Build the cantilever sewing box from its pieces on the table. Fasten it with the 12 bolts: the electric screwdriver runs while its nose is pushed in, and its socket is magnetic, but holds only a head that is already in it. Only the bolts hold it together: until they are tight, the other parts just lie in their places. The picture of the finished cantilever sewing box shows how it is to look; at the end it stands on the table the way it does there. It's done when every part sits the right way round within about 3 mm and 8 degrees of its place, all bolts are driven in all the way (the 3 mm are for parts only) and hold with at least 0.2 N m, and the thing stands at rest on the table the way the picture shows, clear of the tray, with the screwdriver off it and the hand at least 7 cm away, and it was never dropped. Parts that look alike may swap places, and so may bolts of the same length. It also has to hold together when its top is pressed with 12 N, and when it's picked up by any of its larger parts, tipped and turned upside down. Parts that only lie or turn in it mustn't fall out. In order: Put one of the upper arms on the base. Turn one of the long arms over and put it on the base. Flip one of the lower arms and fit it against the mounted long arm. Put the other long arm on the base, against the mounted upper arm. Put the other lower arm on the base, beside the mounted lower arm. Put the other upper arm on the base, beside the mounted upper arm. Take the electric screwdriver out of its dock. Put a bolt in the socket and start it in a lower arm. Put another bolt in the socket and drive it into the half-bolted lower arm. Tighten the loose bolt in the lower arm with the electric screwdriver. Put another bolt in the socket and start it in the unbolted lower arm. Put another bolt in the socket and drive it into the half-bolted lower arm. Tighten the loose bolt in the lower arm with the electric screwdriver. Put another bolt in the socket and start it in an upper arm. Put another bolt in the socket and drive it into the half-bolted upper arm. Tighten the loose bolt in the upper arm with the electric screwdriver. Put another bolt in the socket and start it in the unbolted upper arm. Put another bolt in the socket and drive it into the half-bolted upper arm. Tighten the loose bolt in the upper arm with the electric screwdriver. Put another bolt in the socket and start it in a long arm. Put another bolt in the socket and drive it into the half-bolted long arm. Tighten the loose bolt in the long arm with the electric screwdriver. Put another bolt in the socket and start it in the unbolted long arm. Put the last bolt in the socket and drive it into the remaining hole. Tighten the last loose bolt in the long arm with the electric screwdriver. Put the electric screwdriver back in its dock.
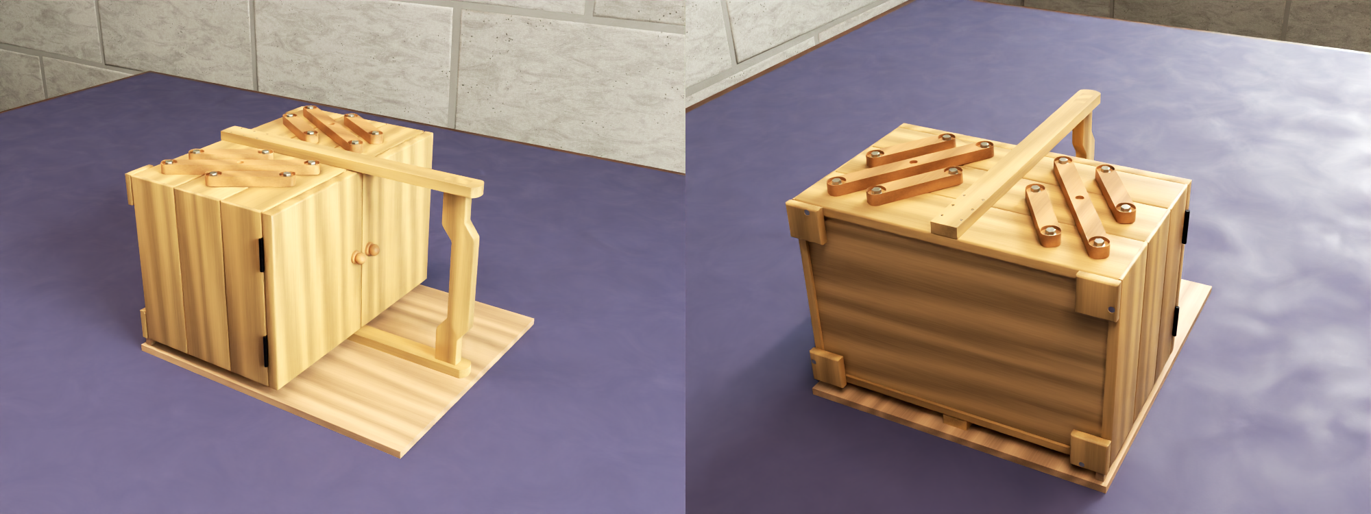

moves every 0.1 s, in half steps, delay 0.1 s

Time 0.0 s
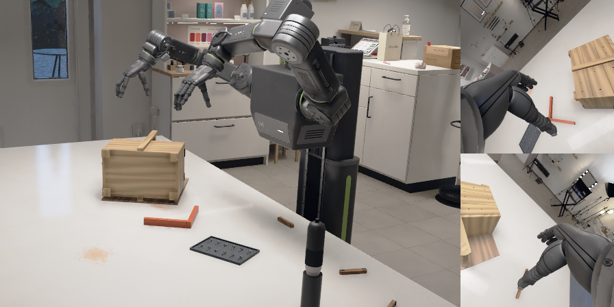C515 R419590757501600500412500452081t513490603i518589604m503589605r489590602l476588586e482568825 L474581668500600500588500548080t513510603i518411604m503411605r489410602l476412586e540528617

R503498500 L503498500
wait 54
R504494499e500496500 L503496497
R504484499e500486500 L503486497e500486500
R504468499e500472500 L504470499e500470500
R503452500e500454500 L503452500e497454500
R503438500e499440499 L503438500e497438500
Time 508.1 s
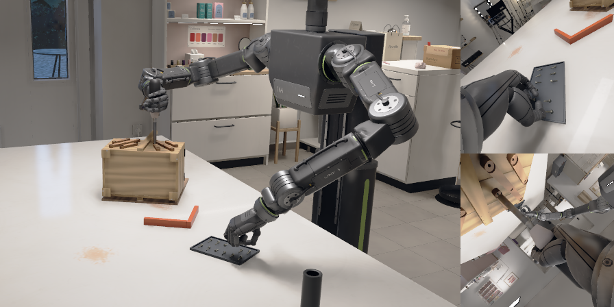C515 R439588686460512409591520463000t515541601i519547604m504532601r489540603l476539591e477574795 L511653590500598522600500502003t514472590i515449592m505463562r492466555l482467550e595569586

Ri497484492
R503494500t500513494i496484492l501499499
Rt501513494l502498499
R501498501l503497498
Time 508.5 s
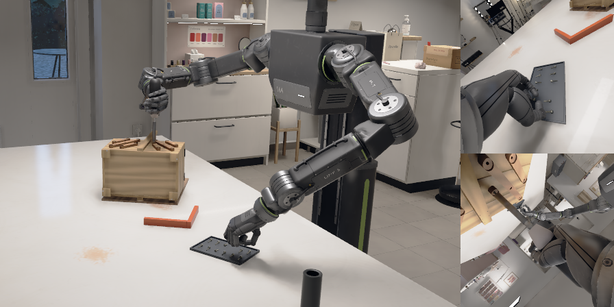C515 R439587686460512409591520463000t515541601i522545603m504532601r489540603l477540591e477574795 L511653590500598522600500502003t514472590i515449592m505463562r492466555l482467550e595569586

Rt502513494
R501500501l502497498
Ri495485492l502498499
R501502501
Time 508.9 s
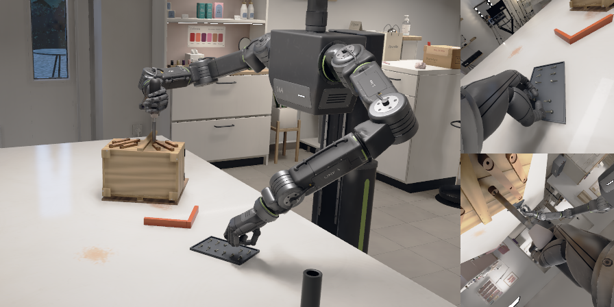C515 R439587686460512409591520463000t515541601i521545603m504532601r489540603l479538590e477574795 L511653590500598522600500502003t514472590i515449592m505463562r492466555l482467550e595569586

Rt503514494
Rt503514494i499485493l499500500
Ri500485493l498500500
Ri501486494
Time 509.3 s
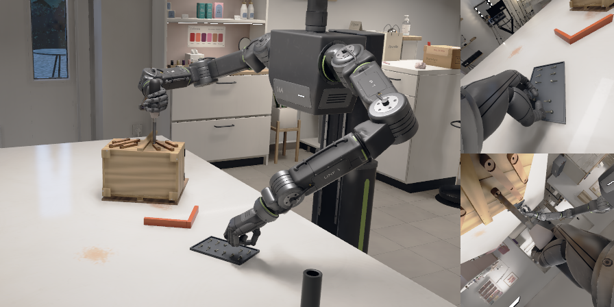C515 R439588686460512409591520463000t514540602i514547604m504532600r489540603l478539590e477574795 L511653590500598522600500502003t514472590i515449592m505463562r492466555l482467550e595569586

Rt504516492i503486494
Rt503515493l499499500
Ri498484492m500499499l500499500
R503498503t502513494
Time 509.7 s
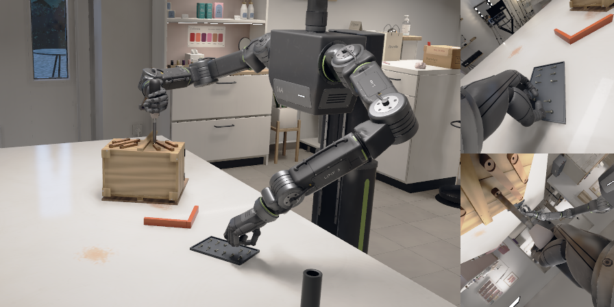C515 R439588686460512409591520463000t514541601i518547604m504532601r489540603l477539590e477574795 L511653590500598522600500502003t514472590i515449592m505463562r492466555l482467550e595569586

hold
Ri496484492
Rl501498499
hold
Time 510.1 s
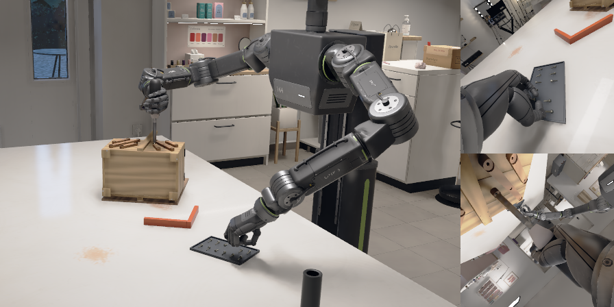C515 R439588686460512409591520463000t514541601i518546604m504532600r489540603l477539590e477574795 L511653590500598522600500502003t514472590i515449592m505463562r492466555l482467550e595569586

Rt503514494i498485493l500498500
Rl500499500
R501500501i497484492
R501504501t503514493i494485492m500501501l503498499
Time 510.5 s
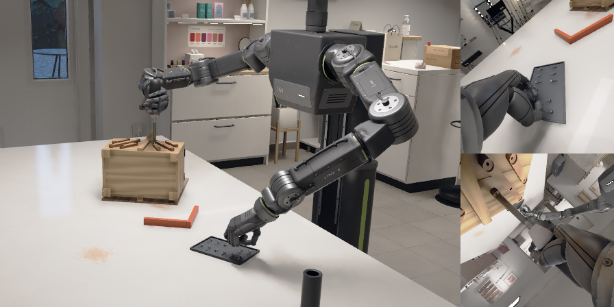C515 R439588686460512409591519462000t515541601i522545603m504532600r489540603l477539590e477574795 L511653590500598522600500502003t514472590i515449592m505463562r492466555l482467550e595569586

R500508503
R500508503t503514493l502498499
R501508501i499485493l501499499
Ri500486494m500499500l500499499
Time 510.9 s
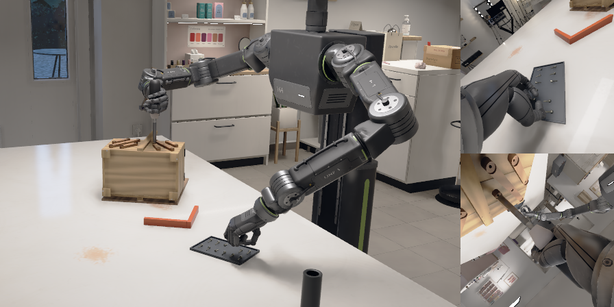C515 R439588686460512409591520463000t514541601i517546603m504532600r489540603l478538590e477574795 L511653590500598522600500502003t514472590i515449592m505463562r492466555l482467550e595569586

hold
Ri498484493
Rt503513494i494484492m500501500l503499500
Ri495483491l502499500
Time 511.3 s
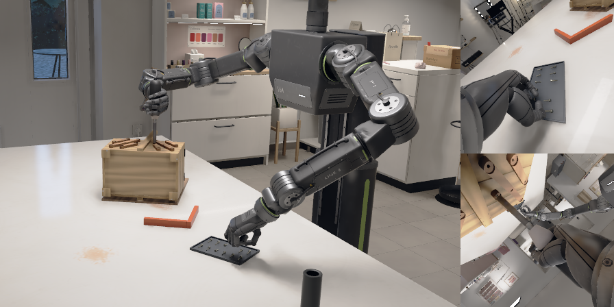C515 R439589686460513409591519463000t514541600i519546604m504532601r489540603l477538590e477575795 L511653590500598522600500502003t514472590i515449592m505463562r492466555l482467550e595569586

Ri498484492
Ri499485492l501499500
Ri499485493
Ri500485493l501499500
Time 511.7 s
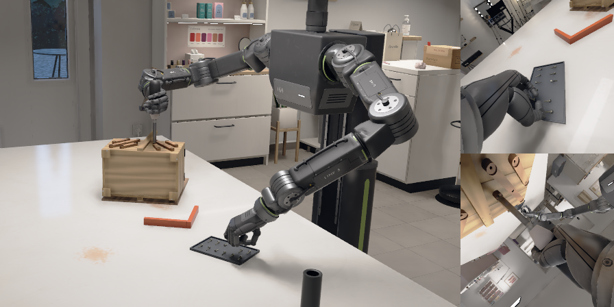C515 R439589686460513409591520463000t514541601i518546604m504532600r489540603l477538590e477574795 L511653590500598522600500502003t514472590i515449592m505463562r492466555l482467550e595569586

R501504501t504514494i498484493
Rt503513494i494484491l504499499
Ri495483491
Rt504514494i496484492
